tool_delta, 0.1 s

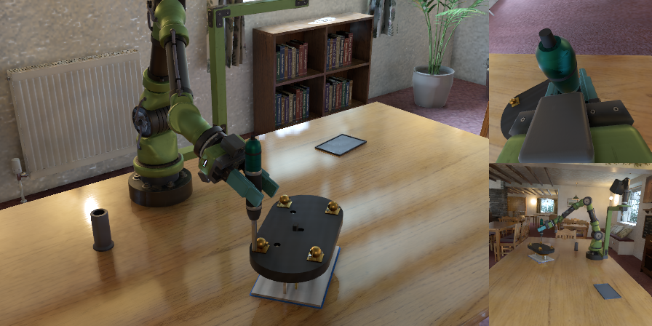R 25 483 926, 69 46 -56, -63 0 -77, 35. Camera 718, -1 42 91, 100 2 0

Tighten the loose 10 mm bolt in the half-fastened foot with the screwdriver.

R497500502500500500465
